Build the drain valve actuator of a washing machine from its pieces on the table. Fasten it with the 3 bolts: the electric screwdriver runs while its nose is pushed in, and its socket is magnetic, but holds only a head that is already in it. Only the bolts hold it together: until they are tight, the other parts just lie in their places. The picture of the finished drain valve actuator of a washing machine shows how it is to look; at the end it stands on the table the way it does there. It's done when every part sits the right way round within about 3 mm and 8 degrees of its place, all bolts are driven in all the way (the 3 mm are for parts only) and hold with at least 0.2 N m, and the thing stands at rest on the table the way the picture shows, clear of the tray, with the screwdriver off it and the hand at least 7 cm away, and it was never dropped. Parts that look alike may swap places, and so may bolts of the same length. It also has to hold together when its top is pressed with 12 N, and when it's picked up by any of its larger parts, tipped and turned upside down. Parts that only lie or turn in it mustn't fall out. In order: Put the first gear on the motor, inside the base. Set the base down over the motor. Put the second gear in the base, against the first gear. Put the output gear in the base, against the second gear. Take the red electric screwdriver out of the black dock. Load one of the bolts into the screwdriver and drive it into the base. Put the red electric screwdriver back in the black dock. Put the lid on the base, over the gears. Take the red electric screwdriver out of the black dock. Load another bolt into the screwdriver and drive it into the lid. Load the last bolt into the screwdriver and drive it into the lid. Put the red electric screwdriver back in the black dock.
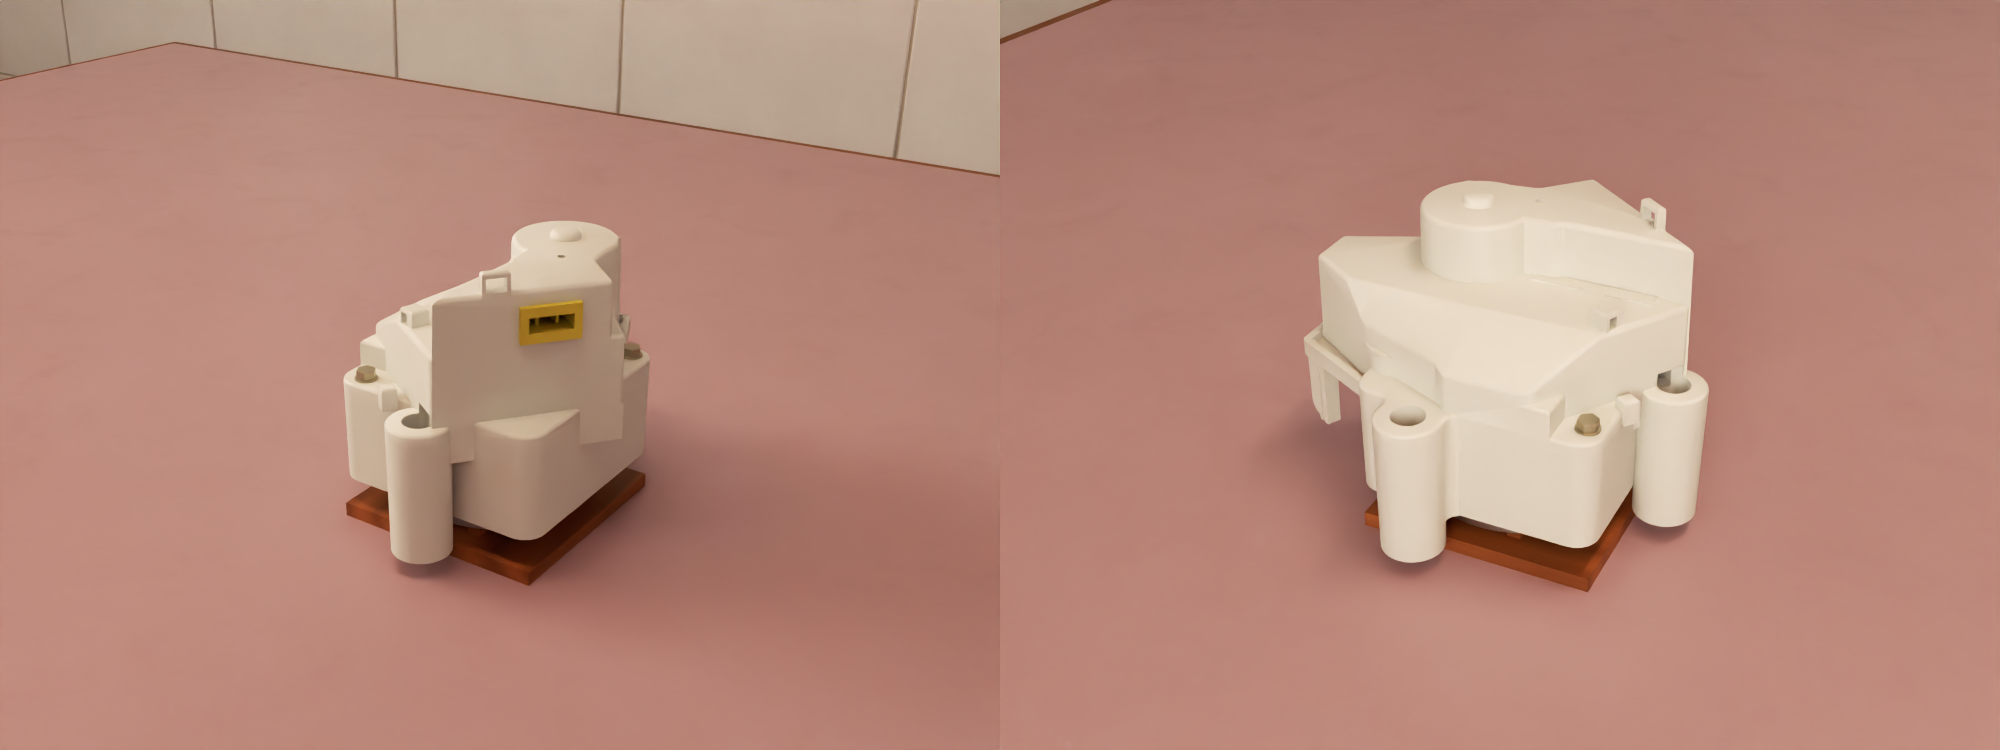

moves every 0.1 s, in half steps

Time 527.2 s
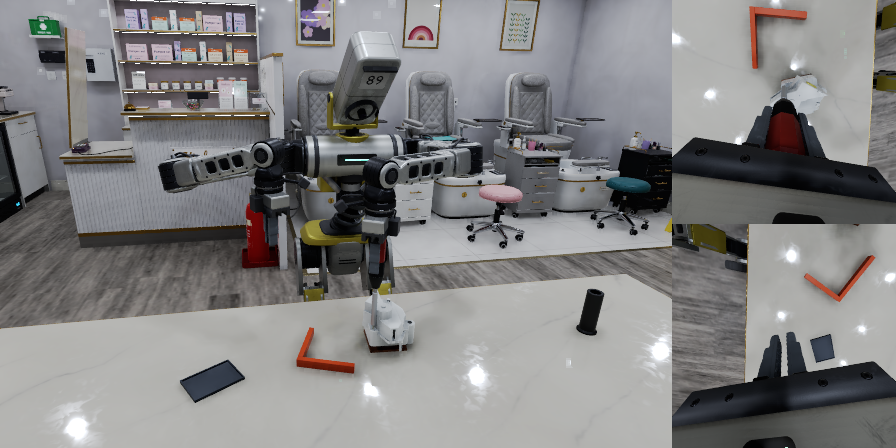C520 R463602493500600500557500418009e400567523 L524607470500600499532501595033e581553516

L502498501
L500500500
L500502500
L500502500
L500502500
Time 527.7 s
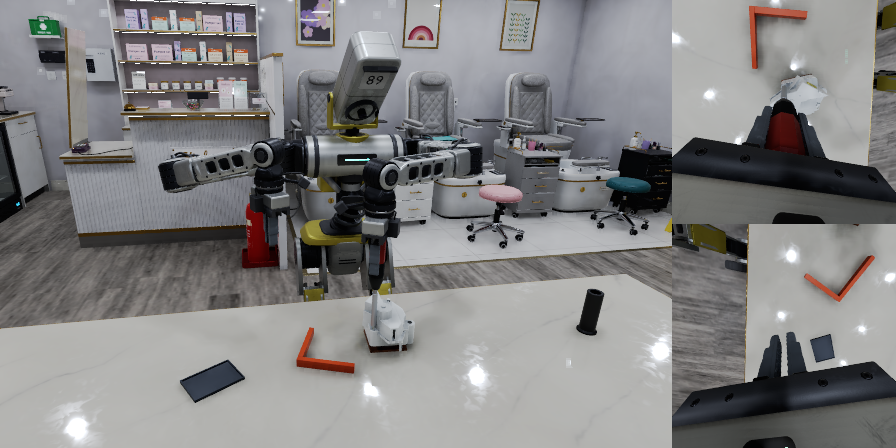C520 R463602493500600500557500418009e400567523 L524608470500600499532501595033e581554516

L500502500
L502502501
L502502501
L502504501
L500504500
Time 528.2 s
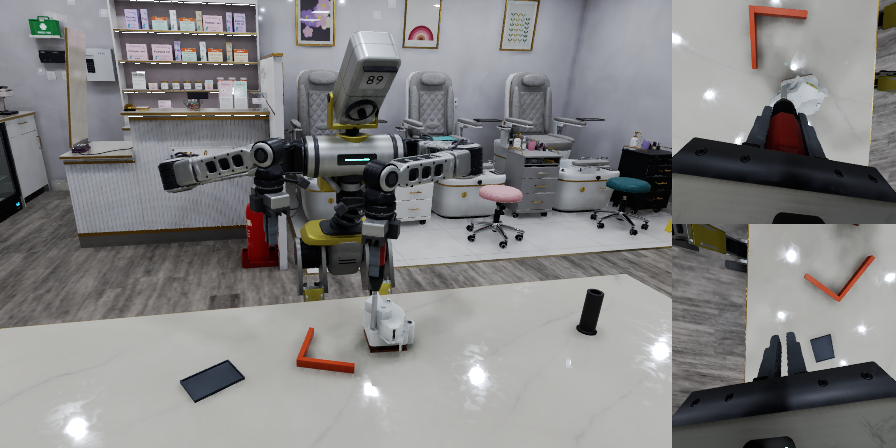C520 R463602493500600500557500418009e400567523 L525609470500600499532501595033e581554516

L500506500
hold
L502504501
L502502501
hold
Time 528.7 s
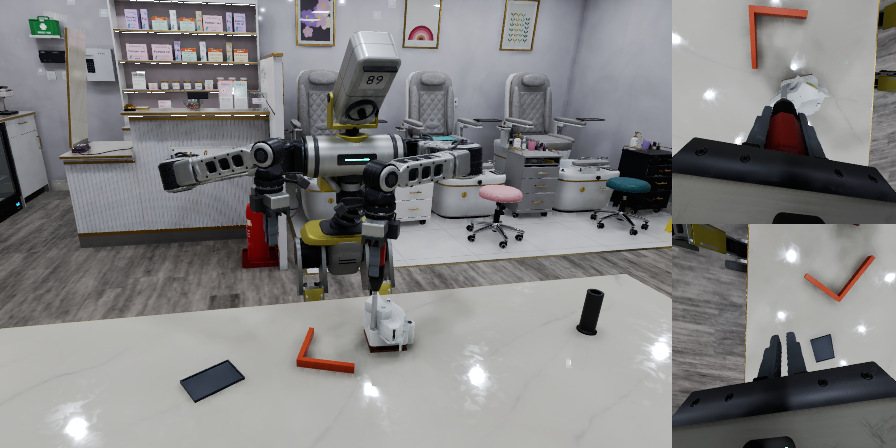C520 R463602493500600500557500418009e400567523 L524609470500600499532501595033e581554516

L500502500501500498500
L500498500500500500500
hold
hold
hold
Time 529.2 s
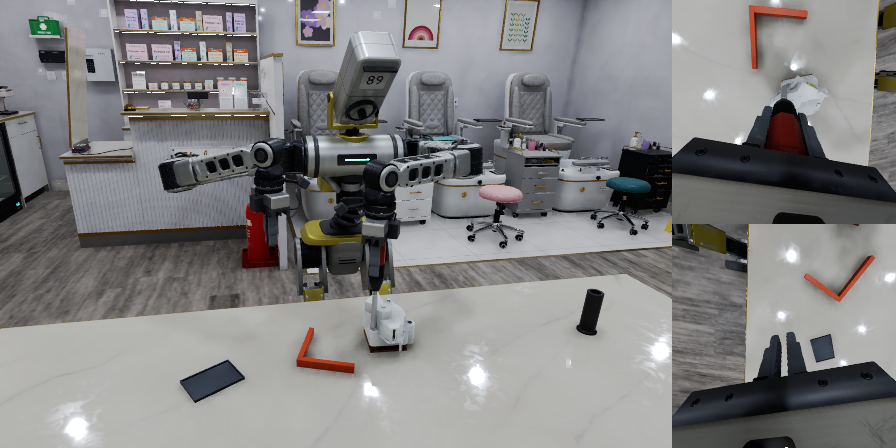C520 R463602493500600500557500418009e400567523 L524609470500600499532501595033e581554516

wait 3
L500500500
L500504500
L500508500
L500512500
hold
L500510500
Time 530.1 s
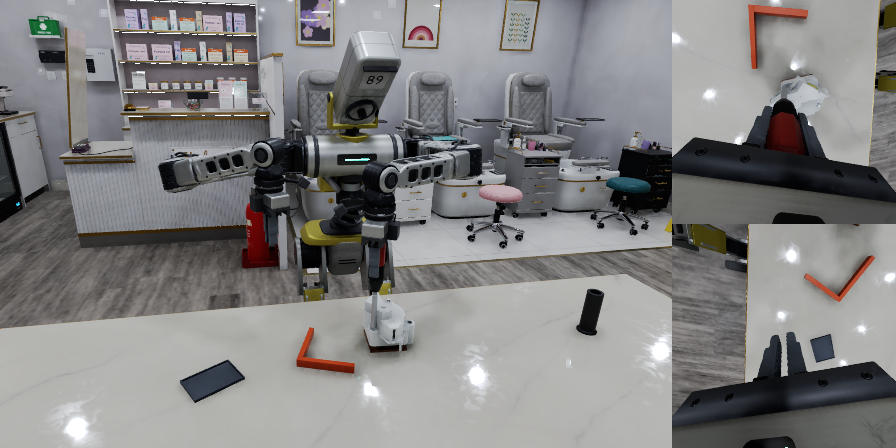C520 R463602494500600500557500418009e400567523 L524609470500600499532501595033e580555516

L500510500
L500512500
hold
hold
L501512498
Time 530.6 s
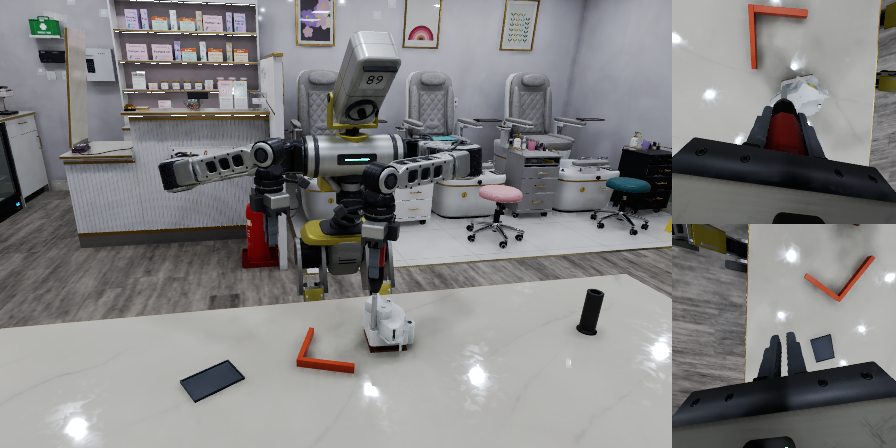C520 R463602494500600500557500418009e400567523 L524610470500600499532501595033e581555516

L500514500
L500512500
hold
L501514498
hold
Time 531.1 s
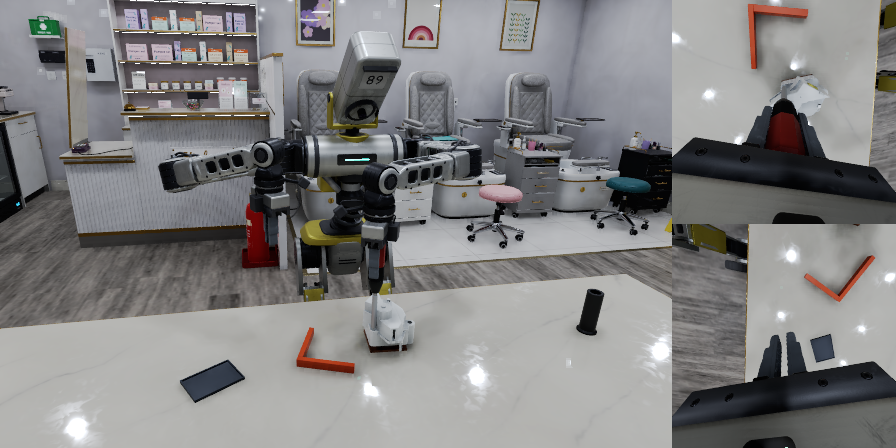C520 R463602494500600500557500418009e400567523 L524610470500600499532500595033e580555516

hold
L500514500
hold
hold
L500514500
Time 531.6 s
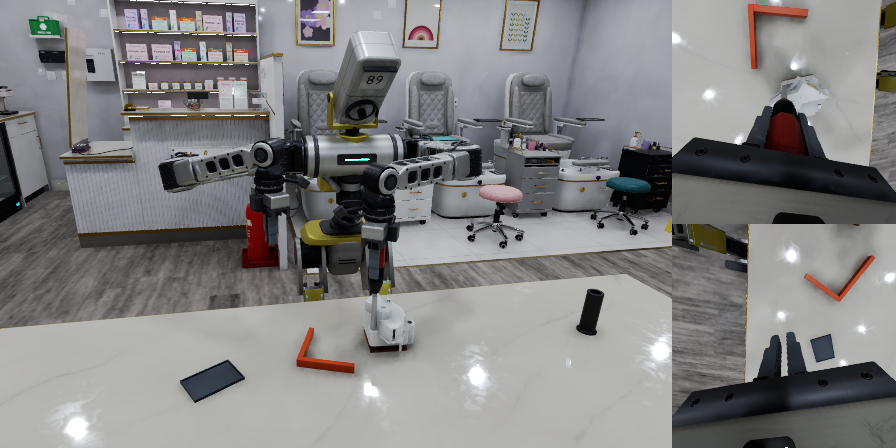C520 R463602494500600500557500418009e400567523 L524610470500600499532501595033e580555516

hold
hold
L500514500
hold
hold
